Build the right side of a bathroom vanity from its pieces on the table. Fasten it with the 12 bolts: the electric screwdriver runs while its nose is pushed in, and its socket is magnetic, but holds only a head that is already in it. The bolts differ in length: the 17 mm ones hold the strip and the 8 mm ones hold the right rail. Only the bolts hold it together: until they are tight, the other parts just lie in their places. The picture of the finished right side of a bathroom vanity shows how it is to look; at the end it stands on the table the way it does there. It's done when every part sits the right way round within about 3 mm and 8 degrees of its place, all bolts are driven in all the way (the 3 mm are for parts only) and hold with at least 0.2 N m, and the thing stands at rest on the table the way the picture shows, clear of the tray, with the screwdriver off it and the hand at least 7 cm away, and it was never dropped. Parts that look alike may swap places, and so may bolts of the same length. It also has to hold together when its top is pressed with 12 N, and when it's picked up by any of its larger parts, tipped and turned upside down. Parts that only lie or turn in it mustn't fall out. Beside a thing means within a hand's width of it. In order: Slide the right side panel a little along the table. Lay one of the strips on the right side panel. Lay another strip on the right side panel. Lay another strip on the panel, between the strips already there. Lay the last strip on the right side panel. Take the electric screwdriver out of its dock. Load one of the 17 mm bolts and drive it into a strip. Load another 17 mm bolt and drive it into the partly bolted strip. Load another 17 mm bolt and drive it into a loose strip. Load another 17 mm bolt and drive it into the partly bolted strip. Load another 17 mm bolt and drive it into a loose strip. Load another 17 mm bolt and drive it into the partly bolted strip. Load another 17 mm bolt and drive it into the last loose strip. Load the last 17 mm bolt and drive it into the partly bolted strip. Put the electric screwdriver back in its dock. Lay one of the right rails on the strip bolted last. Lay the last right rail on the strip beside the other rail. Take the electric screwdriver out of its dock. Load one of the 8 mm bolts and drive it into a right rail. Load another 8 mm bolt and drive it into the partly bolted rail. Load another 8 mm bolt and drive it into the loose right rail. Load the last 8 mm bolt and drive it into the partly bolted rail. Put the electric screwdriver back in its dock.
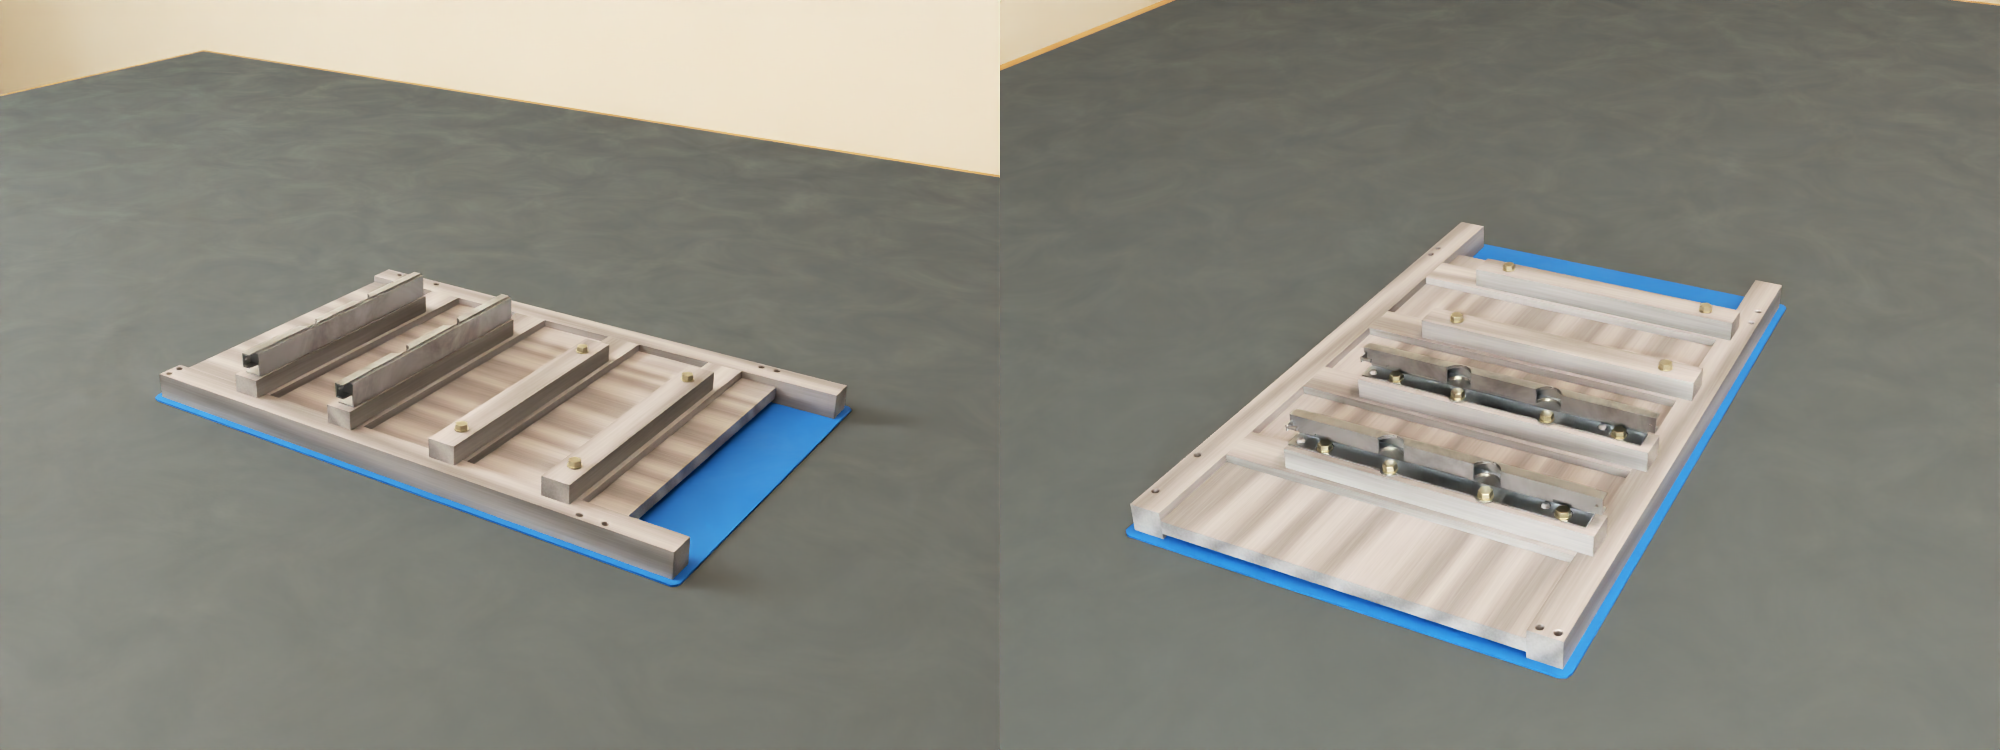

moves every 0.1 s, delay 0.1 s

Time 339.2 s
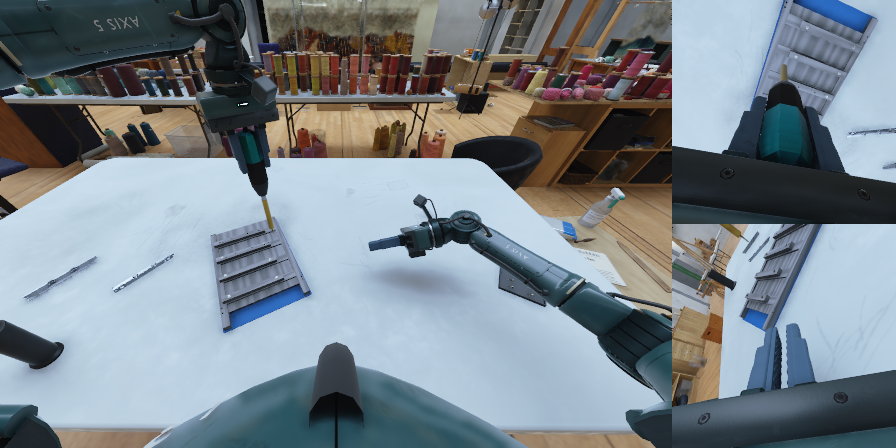C542 R523604344405532501523566572007e608580276 L458554350500600500417500444033e407508296 E500542

R547502504465517484500 L449506511
R546503505466520484500 L449508511e481508490
R546503505467522484500 L449512511
R546502504469524483500 L450515511
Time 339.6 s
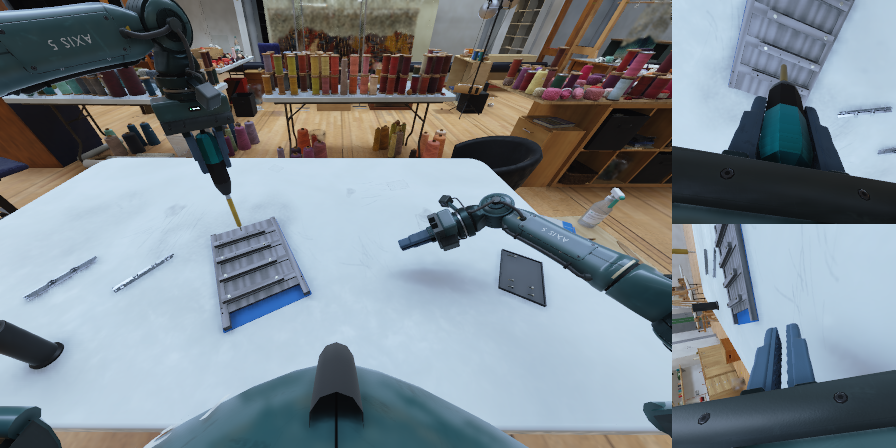C542 R543606345416554501553582522007e616568275 L436557355500600500417500444033e398512292 E500542

R547503504470526483500 L457519509
R547503503472528483500 L471519507
R547503503473529484500 L485517504
R546502504475531484500 L495512502
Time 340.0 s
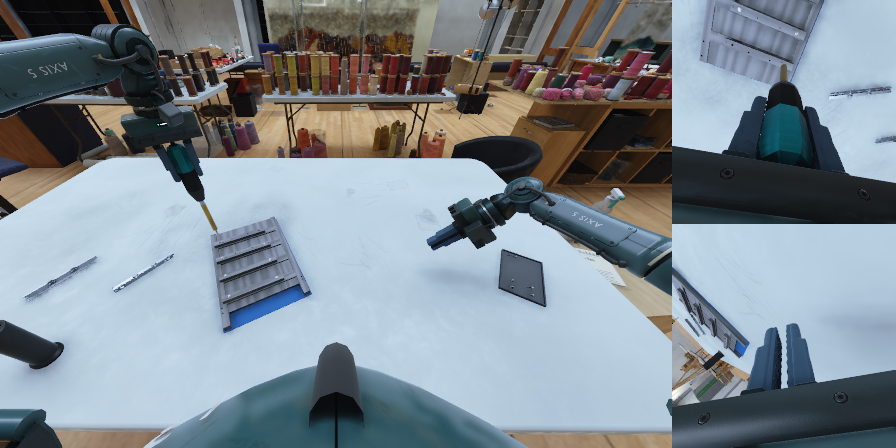C542 R563607347431573501568565465007e620560274 L419565359500600500417500444033e392518290 E500542

R547502504477533483500 L500508500
R547502504479534483500 L501505500
R547503504481535483500 L501502500
R548503505483537483500
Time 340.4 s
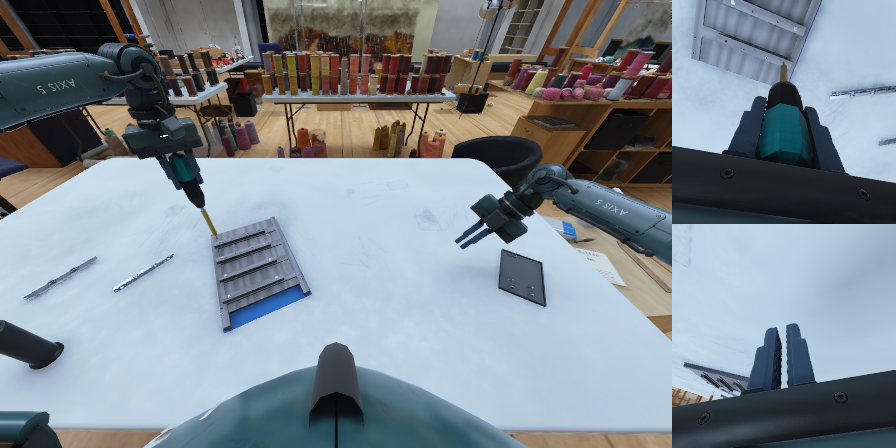C542 R582608348451587501551530419007e622554274 L417570360500600500417500444033e391519290 E500542

R547503504486538483500
R547503504489538483500
R547504504491539483500
R547504504493540483500
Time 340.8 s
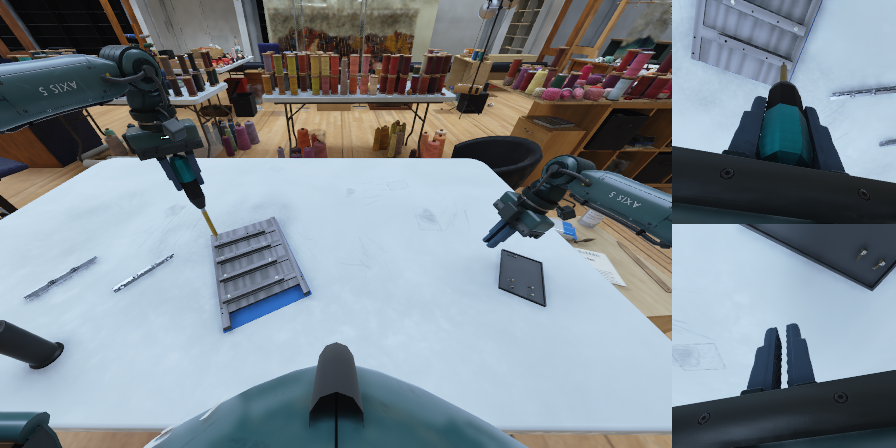C542 R602609350475597502504503400007e622550274 L418570360500600500417500444033e391520290 E500542

R543506503495536485500
R533507502498528488500
R520507501499518492500
R508503501500508496500
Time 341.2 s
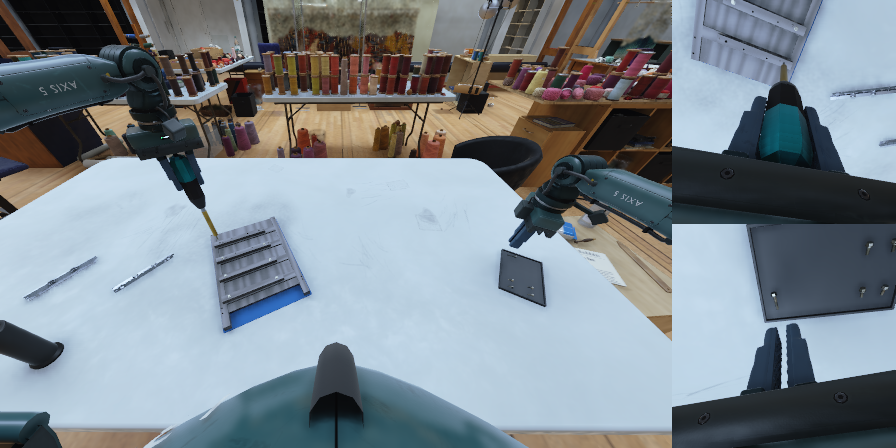C542 R621612351498600501452500412007e621549276 L418570360500600500417500444033e391520290 E500542

R502501500
R500500500
hold
hold
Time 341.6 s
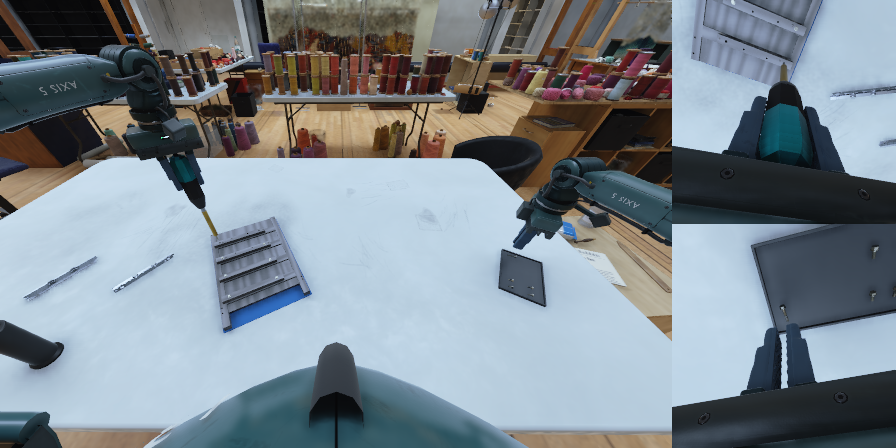C542 R622613352500600501448501414007e621549276 L418570360500600500417500444033e391520290 E500542

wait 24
L500500500
L500503499
L500505499
L500505500
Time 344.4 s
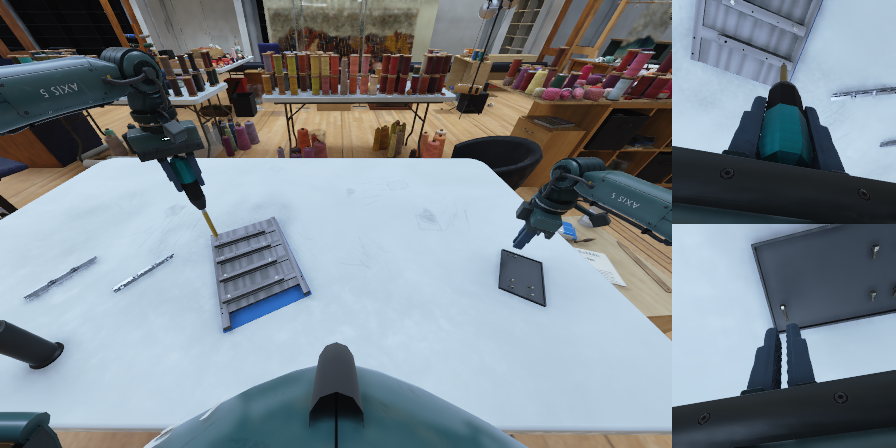C542 R622613352500600501449501414007e621549276 L418571360500600500417500444033e391520290 E500542

L500504500
L500503500
L500503500e501498500
Re500496501 L500503500
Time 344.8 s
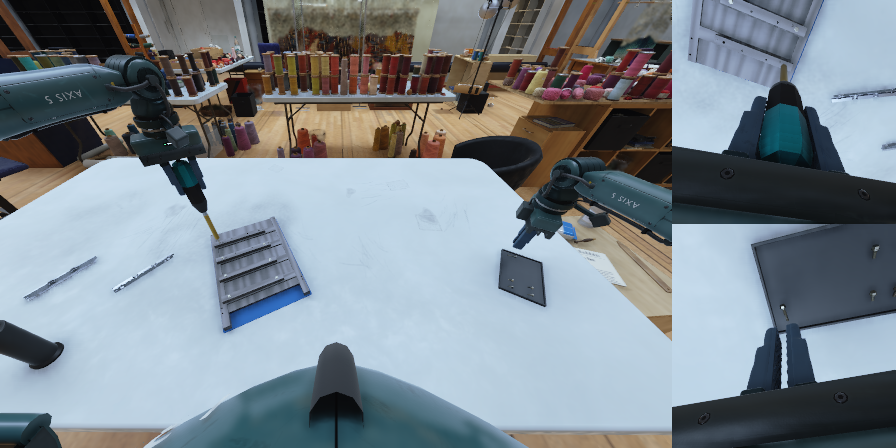C542 R622613352500600501449501414007e621549276 L418573360500600500417500444033e391521290 E500542

L501503500
L500503500
L500503500
L500502500
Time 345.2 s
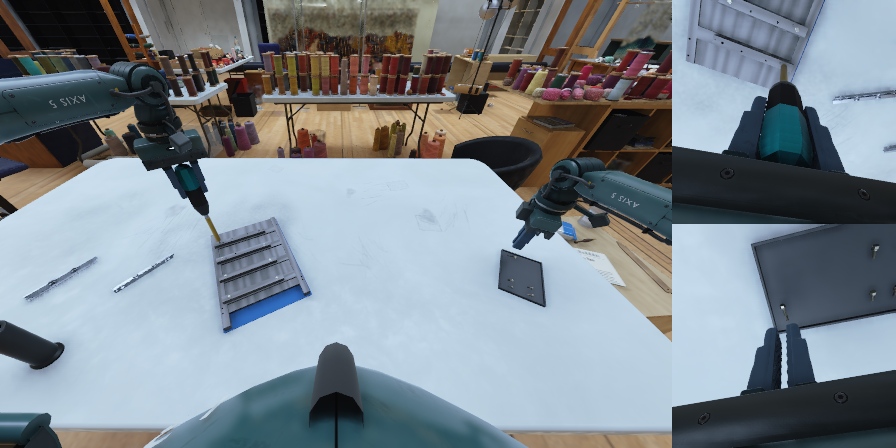C542 R622613352500600502449501414007e621549276 L418576360500600500417500444033e391521290 E500542

hold
hold
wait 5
L500499499
L500500497
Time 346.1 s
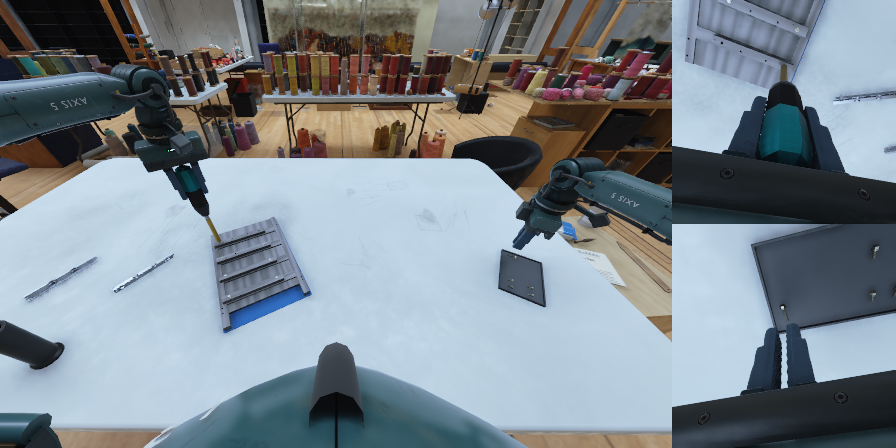C542 R622613352500600501449501414007e621549276 L418576360500600500417500444033e391521290 E500542

hold
hold
L500500501
L500500502
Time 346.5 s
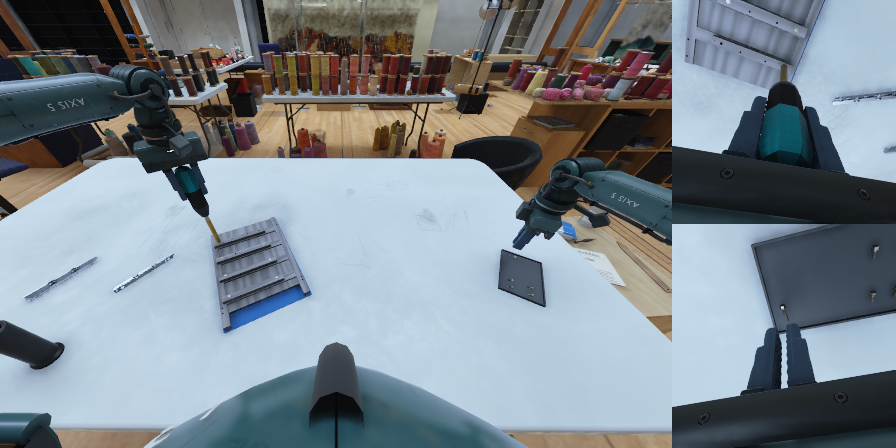C542 R622613352500600502449501414007e621549276 L418576360500600500417500444033e390521289 E500542

hold
hold
hold
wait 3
L500500501
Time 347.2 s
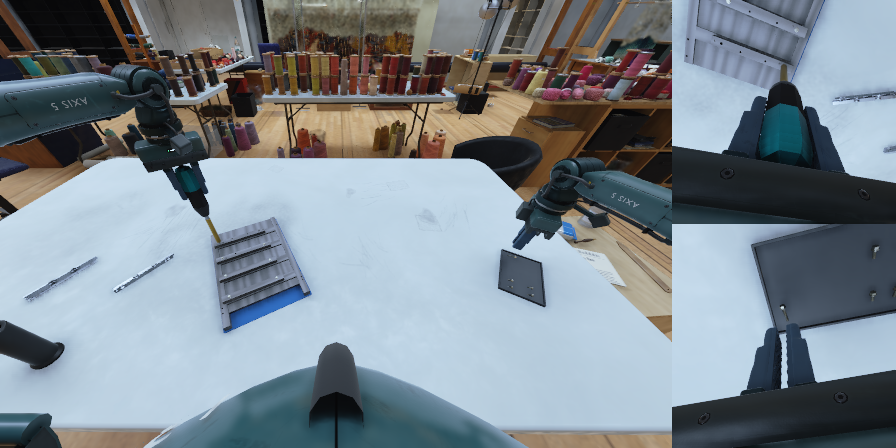C542 R622613352500600502449501414007e621549276 L418576360500600500417500444033e391521290 E500542

L500500503
hold
hold
L500500500
